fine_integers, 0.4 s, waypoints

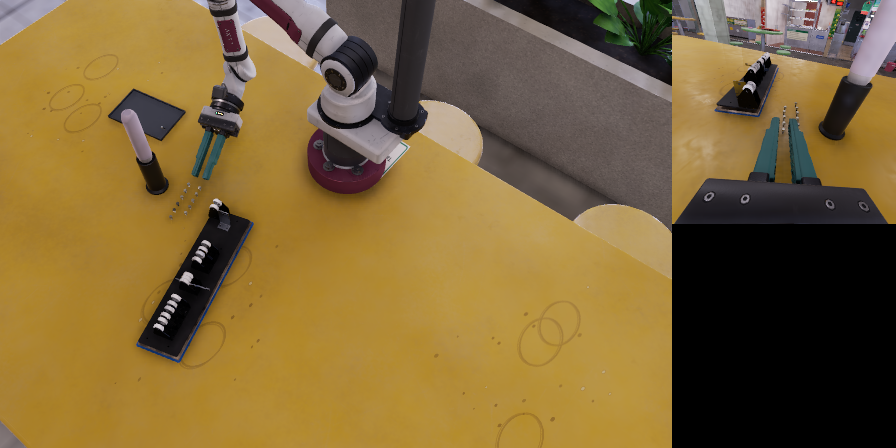R 232 -205 798, 89 32 -32, 35 -94 1, 13. Camera 673 495 1875, -41 -32 -85, -62 79 0
23155,-20500,79777,-23620,-4320,-17060,1290

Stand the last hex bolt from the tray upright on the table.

22191,-19892,82904,-23363,-9269,-17018,1290
